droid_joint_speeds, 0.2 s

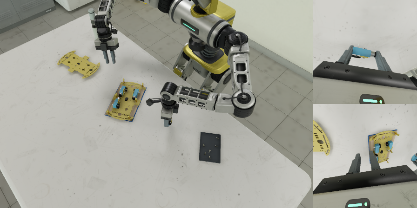R joints 106 69 -111 113 -78 65 2, 422 -251 901, 14 31 -94, -63 76 16, 26. L joints 81 49 -93 112 -98 83 10, 401 183 825, -1 -1 -100, -80 -59 2, 63. Torso joints 352. Base. Camera 858 651 1822, -38 -46 -80, -76 65 -1

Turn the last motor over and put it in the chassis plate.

[-0.45, 0.32, 0.21, 0.33, 0.49, -1.08, -0.71, 0.73, 0.15, 0.06, 0.24, -0.02, 0.41, 0.14, 0.05, 0.51, 0.000, 0.000, 0.000, 0.00]
